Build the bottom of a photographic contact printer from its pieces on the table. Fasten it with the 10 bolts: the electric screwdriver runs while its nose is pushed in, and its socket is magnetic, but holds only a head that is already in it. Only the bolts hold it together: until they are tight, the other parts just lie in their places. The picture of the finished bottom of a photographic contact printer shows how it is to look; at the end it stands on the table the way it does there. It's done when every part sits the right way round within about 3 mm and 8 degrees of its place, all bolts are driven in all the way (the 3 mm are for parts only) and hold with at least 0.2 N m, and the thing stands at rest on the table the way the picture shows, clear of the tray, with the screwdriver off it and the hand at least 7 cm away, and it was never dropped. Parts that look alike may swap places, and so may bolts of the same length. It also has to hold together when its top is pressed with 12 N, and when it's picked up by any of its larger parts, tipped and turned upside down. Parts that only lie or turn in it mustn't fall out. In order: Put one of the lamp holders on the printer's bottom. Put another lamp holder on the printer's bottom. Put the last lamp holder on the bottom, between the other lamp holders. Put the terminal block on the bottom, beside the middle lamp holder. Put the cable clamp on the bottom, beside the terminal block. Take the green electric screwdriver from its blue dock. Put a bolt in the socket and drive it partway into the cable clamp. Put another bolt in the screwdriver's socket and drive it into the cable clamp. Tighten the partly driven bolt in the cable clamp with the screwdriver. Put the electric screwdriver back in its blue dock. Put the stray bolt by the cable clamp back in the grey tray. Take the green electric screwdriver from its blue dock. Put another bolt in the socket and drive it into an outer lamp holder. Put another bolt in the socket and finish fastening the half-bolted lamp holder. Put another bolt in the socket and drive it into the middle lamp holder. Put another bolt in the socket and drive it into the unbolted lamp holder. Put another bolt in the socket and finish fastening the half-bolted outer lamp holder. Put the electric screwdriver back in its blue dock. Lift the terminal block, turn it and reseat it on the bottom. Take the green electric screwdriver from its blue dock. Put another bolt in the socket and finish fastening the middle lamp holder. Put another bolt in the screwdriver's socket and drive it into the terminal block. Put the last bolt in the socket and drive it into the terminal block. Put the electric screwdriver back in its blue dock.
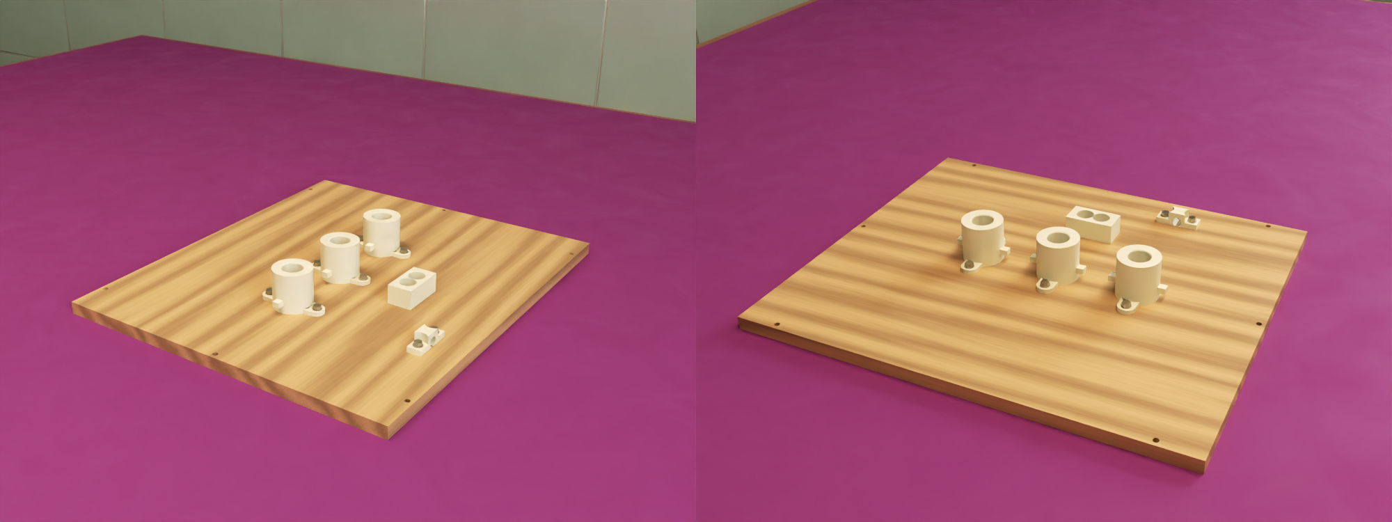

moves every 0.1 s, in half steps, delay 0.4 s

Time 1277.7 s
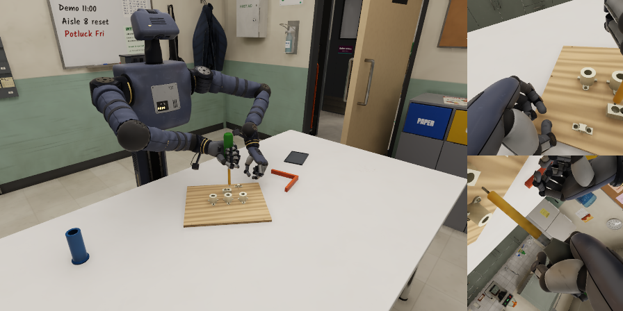C523 R501614489548506412586515548000t536563603i519534572m505533572r491528569l479528568e422573456 L517645518469591471432500574003t518466607i518440608m506456574r490460566l478461559e538575624

R500500500501500502500
hold
Rl499511479
hold
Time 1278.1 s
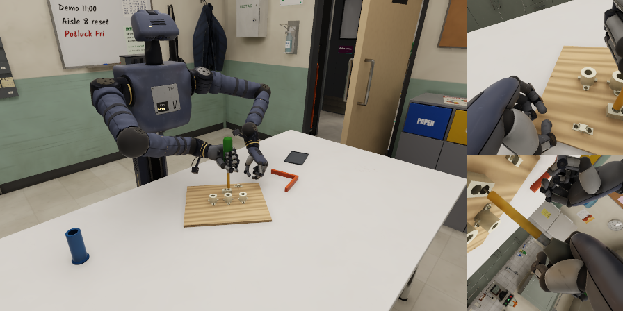C523 R501618490548506412586515548000t536563603i519534572m505533572r491528569l479528568e421578457 L518645518469591471432500574003t518466607i518440608m506456574r490460566l478461559e538575624

hold
hold
Rr499512481
hold
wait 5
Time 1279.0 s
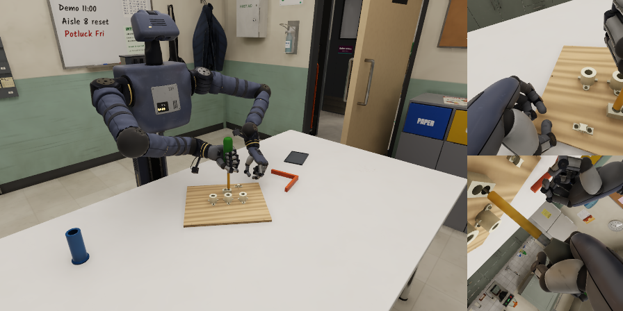C523 R501618490548506412586516548000t536563603i519534572m505533572r491528569l479528568e421579457 L518645519469591471432500574003t518466607i518440608m506456574r490460566l478461559e538575624

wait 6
Rl500512480
hold
hold
hold
hold
R498502501503500501500
R497504499l499511480
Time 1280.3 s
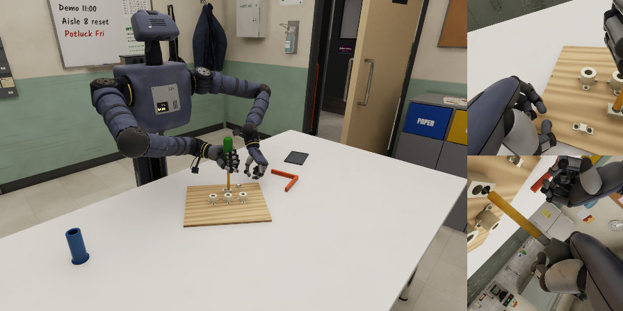C523 R501618490548506412586516548000t536563603i520534572m505533572r491528569l480528568e421579457 L518645519469591471432500574003t518466607i518440608m506456574r490460566l478461559e538575624

hold
R500502500
hold
R498502501m500510484l499511480
hold
R498500501
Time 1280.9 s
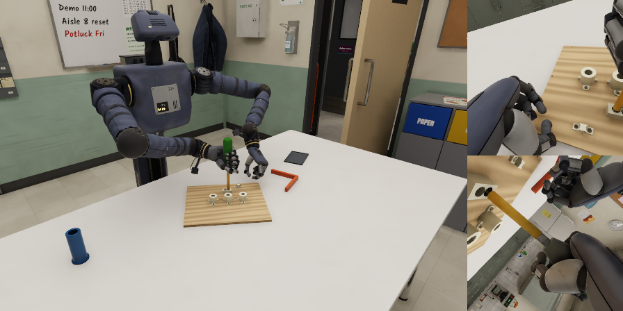C523 R501618489548506412586515548000t536563603i520534572m505533572r491528569l479528568e420579457 L518645519469591471432500574003t518466607i518440608m506456574r490460566l478461559e538575624

R500500500
R500502500
hold
R500500500r498512482
hold
